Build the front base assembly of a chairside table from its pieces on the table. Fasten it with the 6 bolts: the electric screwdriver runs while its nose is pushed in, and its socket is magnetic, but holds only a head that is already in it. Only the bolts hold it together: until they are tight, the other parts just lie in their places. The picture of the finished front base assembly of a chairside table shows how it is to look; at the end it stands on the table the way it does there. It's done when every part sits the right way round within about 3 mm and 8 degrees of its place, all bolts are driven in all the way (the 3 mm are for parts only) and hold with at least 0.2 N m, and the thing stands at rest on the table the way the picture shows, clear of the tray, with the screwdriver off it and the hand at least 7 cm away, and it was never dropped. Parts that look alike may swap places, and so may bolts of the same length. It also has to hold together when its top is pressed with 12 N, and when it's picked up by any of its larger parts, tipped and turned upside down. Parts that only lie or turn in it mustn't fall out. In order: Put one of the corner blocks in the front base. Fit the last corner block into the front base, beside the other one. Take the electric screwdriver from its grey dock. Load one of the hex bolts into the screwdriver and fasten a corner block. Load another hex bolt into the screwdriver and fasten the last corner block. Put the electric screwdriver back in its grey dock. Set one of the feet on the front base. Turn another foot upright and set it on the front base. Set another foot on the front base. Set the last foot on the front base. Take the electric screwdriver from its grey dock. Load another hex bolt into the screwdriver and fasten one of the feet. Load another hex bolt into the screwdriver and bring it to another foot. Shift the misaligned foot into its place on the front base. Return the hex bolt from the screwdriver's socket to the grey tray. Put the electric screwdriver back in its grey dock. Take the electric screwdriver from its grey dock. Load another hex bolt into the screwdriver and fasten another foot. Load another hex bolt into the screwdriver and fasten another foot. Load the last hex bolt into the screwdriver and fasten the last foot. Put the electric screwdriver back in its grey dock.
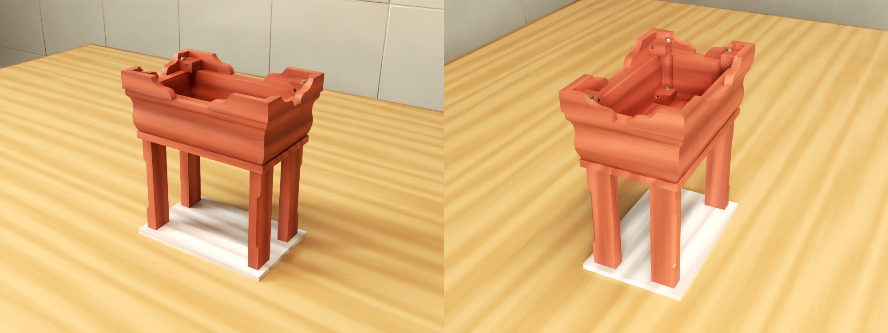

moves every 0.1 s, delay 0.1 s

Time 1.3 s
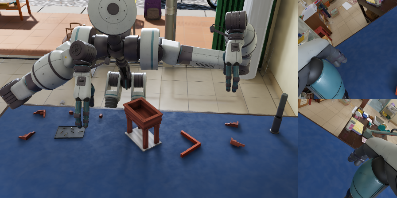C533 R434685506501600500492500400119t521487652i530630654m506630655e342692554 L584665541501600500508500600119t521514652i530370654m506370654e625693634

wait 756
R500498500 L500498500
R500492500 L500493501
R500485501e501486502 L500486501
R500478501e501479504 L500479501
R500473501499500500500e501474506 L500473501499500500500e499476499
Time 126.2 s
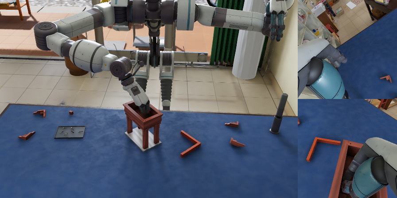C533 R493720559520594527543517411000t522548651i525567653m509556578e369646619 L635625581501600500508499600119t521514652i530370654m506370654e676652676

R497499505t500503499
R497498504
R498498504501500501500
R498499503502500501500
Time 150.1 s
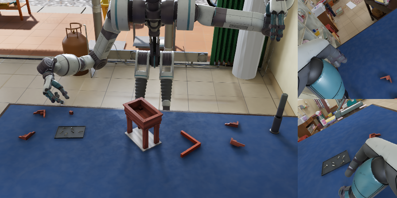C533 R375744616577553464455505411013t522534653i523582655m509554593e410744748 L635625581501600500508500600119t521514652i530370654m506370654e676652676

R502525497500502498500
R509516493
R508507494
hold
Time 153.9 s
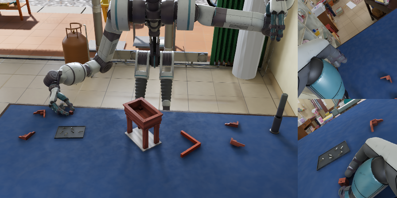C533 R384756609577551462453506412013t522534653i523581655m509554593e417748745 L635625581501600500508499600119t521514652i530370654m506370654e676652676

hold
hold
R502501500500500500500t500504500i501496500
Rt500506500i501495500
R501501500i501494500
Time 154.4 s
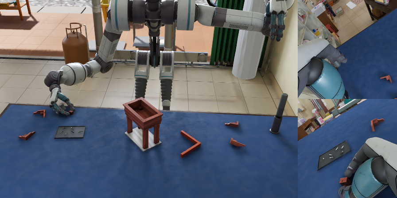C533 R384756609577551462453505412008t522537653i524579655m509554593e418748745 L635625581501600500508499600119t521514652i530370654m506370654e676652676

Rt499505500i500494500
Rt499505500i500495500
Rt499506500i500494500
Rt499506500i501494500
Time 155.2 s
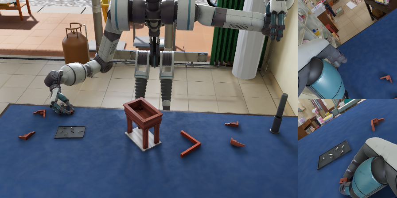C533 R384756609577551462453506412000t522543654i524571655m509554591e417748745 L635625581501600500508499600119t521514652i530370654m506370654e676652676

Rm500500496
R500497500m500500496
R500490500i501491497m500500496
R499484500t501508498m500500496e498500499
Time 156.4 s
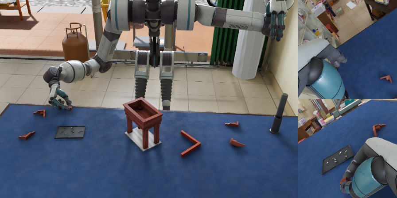C533 R384749609577551462453506412000t522546653i525569654m509555579e416747745 L635625581501600500508499600119t521514652i530370654m506370654e676652676

Rt501507498
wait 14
Rt502507498
hold
hold
hold
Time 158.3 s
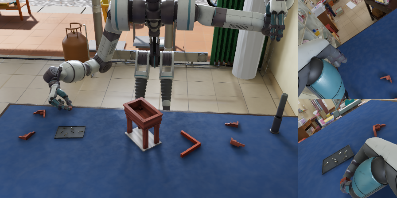C533 R384749609577551462453506412000t523546653i525569654m509556578e416747745 L635625581501600500508499600119t521514652i530370654m506370654e676652676

hold
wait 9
Rt500507498
hold
hold
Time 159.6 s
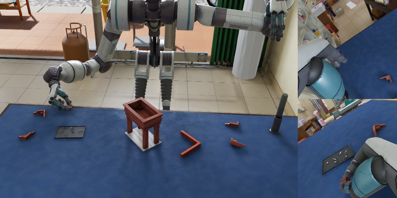C533 R384749609577551462453506412000t523546653i525569654m509556578e416747745 L635625581501600500508499600119t521514652i530370654m506370654e676652676

Rt501507498
R501494499
R503481498500500502500
R507466497500499504500
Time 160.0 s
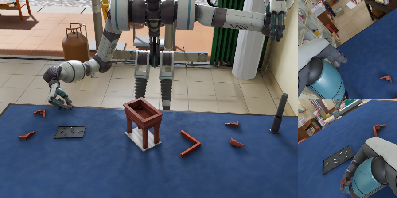C533 R385746609577552462453505412000t523546653i525569654m509556578e414747745 L635625581501600501508499600119t521514652i530370654m506370654e676652676

R512455494500497508500
R518450491500495512500e473492491
R522448489501494514500
R525448488501494516500
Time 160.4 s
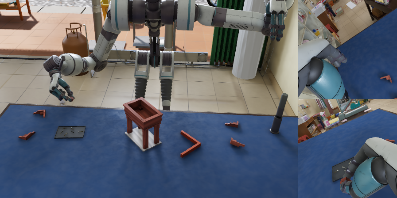C533 R391727605570563467458499409000t523546653i525569654m509556578e404743742 L635625581501600501508499600119t521514652i530370654m506370654e676652676

R527448488501493517500
R530449486501491518500e450480468
R535453483501490519500
R541461479502489520500t502507498
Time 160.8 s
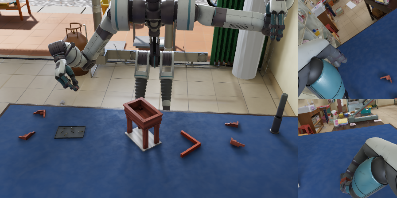C533 R403707600555580475470492405000t523546653i525569654m509556578e383735730 L635625581501600501508499600119t521514652i530370654m506370654e676651676

R547471476502488520500
R548481475503488519500e452463437
R546491476503489518500
R544496478502490516500e468462439
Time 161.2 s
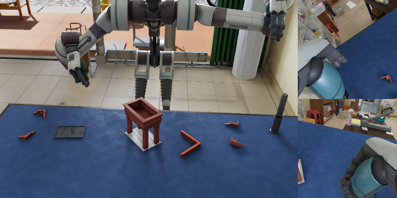C533 R421699590533594487488490401000t523546653i525569654m509556578e363720705 L635625581501600501508499600119t521514652i530370654m506370654e676651676

R540499481502490514500e471458445
R534499483502491512500
R530499484502491511500
R532500484503491510500t500507498
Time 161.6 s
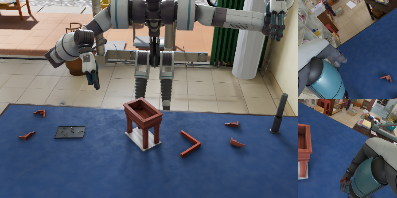C533 R434699584515599494502493400000t524546653i525569654m509556578e355707683 L635625581501600501508499600119t521514652i530370654m506370654e676651676

R535500482503490511500
R538500481504490511500
R542500479504489512500
R547499476505487514500t501508498
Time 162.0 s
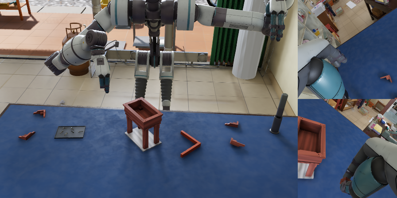C533 R449700576499600500517501401000t523546653i525569654m509556578e365707656 L635625581501600501508499600119t521514652i530370654m506370654e676651676

R553499473505485515500
R555500471505485515500
R555501472505486513500e547480436
R553500473505488512500e535462442
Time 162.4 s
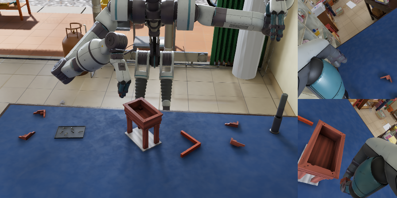C533 R470700565478597506535514407000t523546653i525569654m509556578e384702627 L635625581501600501508499600119t521514652i530370654m506370654e676651676

R546505477505489510500e522453452
R535516482504490508500e512460469
R520529489503492505500
R506534496502495502500e499503503
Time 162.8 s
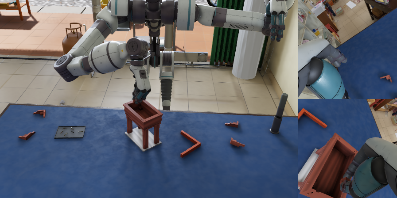C533 R484705557463593508545526414000t523546653i525569654m509556578e392687612 L636625581501600501508499600119t521514652i530370654m506370654e676651676

R497534501501498500500
R494528502
R496520502
hold
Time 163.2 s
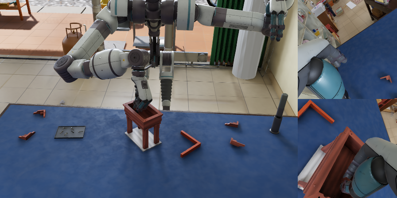C533 R483717557463592509546527415000t523546653i525569654m509556578e390692616 L635625581501600500508499600119t521514652i530370654m506370654e676652676

hold
R500500500
hold
hold
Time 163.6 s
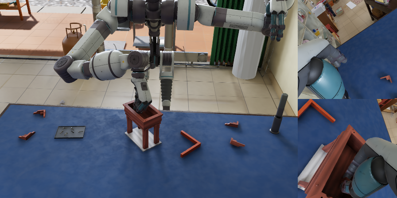C533 R483718557463592509546526415000t523546653i525569654m509556578e390692617 L635625581501600500508499600119t521514652i530370654m506370654e676652676

hold
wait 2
Rt502508497
hold
hold
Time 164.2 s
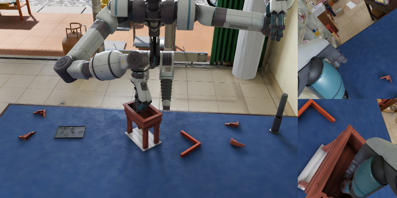C533 R483718557463593509546526415000t523546653i525569654m509556578e390692617 L635625581501600500508499600119t521514652i530370654m506370654e676652676

hold
hold
hold
Rt501507498
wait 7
Rt500507498
hold
hold
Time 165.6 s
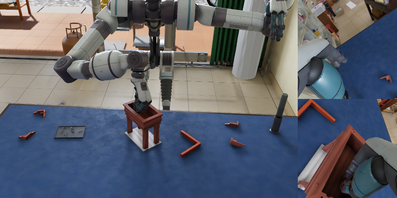C533 R483718557463593509546526415000t523546653i525569654m509556578e390692617 L635625581501600500508499600119t521514652i530370654m506370654e676652676

hold
hold
R499500500
R497501499
R495502499
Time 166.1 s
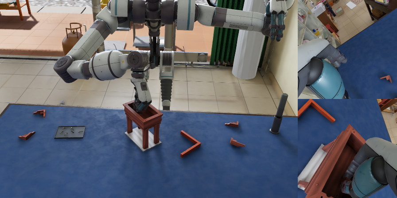C533 R482718557463593508546526415000t523546653i525569654m509556578e389692617 L635625581501600500508499600119t521514652i530370654m506370654e676652676

R495502499
R495502499
R495502499
R495503499t501507498
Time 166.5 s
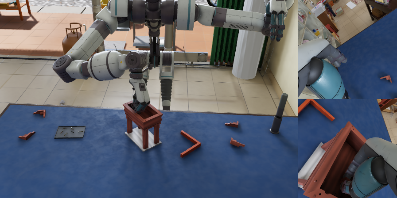C533 R480718557463593508546526415000t523546653i525569654m509556578e388692618 L635625581501600500508499600119t521514652i530370654m506370654e676652676

R502500500
hold
hold
R499500500
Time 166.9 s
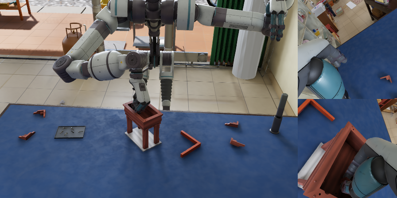C533 R481718557463593508546526415000t523546653i525569654m509556578e388693618 L635625581501600500508499600119t521514652i530370654m506370654e676652676

R499500500
hold
Rt502507498
hold
hold
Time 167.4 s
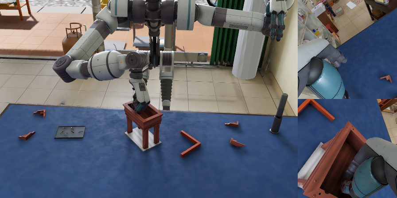C533 R481718557463593508546526415000t523546653i525569654m509556578e388692618 L635625581501600500508499600119t521514652i530370654m506370654e676652676

hold
Rt501506498i501494498
Rt500502499i500498499
Rt500499500i500501500
hold
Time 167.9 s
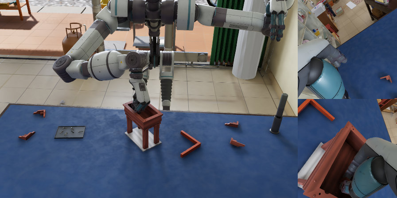C533 R481718557463593508546526415000t524545653i525569654m509556578e388692618 L635625581501600500508499600119t521514652i530370654m506370654e676652676

Rt500499500i500501500
Rt500499500i500501500
Rt500497500i499503500
Rt500497500
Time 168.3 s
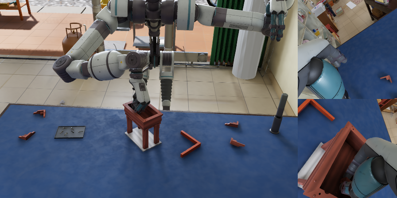C533 R481718557463593508546526415000t523544653i525571655m509556578e388692618 L635625581501600500508499600119t521514652i530370654m506370654e676652676

Ri500502500
hold
Rt501500500
R500498500
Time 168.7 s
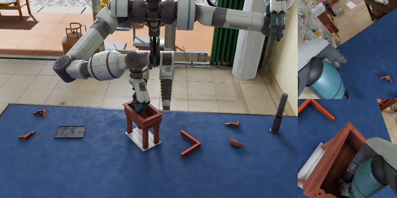C533 R481718557463593508546526415003t523541653i524573655m509556578e388692618 L635625581501600500508499600119t521514652i530370654m506370654e676652676

R500495500
R500493500t500501500i500501500m500500501
R500493500t498500500i499502500m500500502
R501493500t498499500m500499509
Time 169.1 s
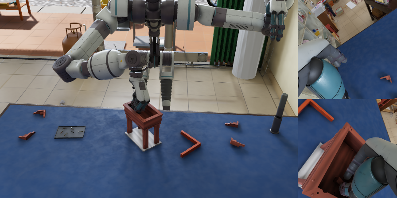C533 R480716557463593508546526415003t524541653i524574655m509556579e388692617 L635625581501600500508499600119t521514652i530370654m506370654e676652676

R501494500t498500500i500500501m499499514
R503495499t499503500i501496500
R504496498500499501500
R505499495497495502500t499504501i500496500
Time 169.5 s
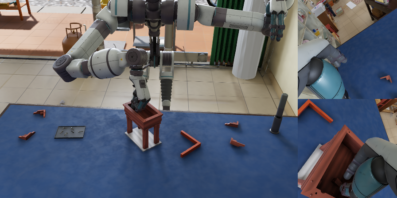C533 R482714556463592508547526416000t522543653i525572655m508554593e390691616 L635625581501600500508499600119t521514652i530370654m506370654e676652676

R505503494494491503500t500501500i500498500
R505506495493489504500t500504498i500494498m500500497
R504507496493489504500t500501500i500499500m501500500
R502508498492489504500i500501501
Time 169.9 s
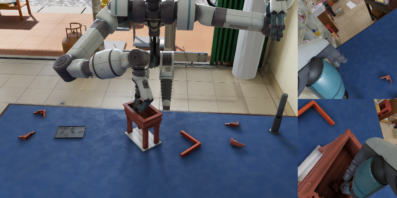C533 R483715554458590495557522421000t522547652i525568654m508555591e389690616 L635625581501600501508499600119t521514652i530370654m506370654e676652676

R501509499492489504500m500500501
R501510500492489504500i500501500
R501510501493490504500
R499507502496494503500
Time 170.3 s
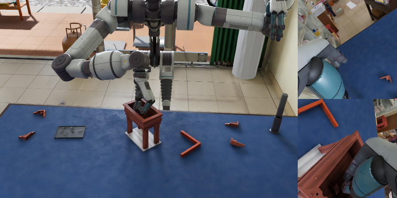C533 R484719553454586479567518428000t522546653i524570655m508555593e386691619 L635625581501600500508499600119t521514652i530370654m506370654e676652676

R497503503
R496500503
R496499503
R496499503
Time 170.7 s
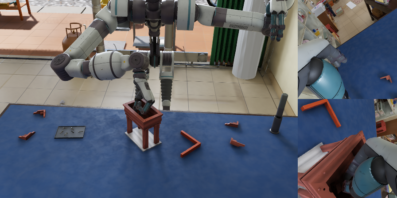C533 R483719554453585477568518429000t522547653i524570655m508555593e384691620 L635625581501600500508499600119t521514652i530370654m506370654e676652676

R497499504501500501500
R497499504502500502500t498498500
R498498503502500502500
R497499503502500502500t498497500
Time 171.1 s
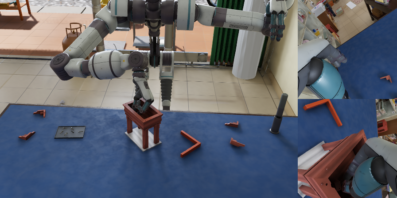C533 R482719556452585478568520429000t522547653i524570655m508555593e384690620 L635625581501600500508499600119t521514652i530370654m506370654e676652676

R496498504502500502500
R496498505502500502500
R496498506t498498501
R497499504501500501500
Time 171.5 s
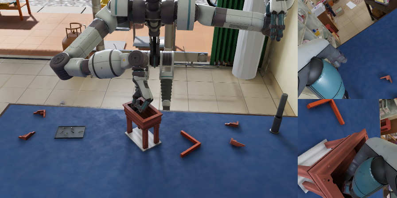C533 R480718558450584480567523430000t522546653i524570655m508555593e384689619 L635625581501600500508499600119t521514652i530370654m506370654e676652676

R499499501e499495499
R502499497498500499500
R504499495496500496500
R505502495495500495500
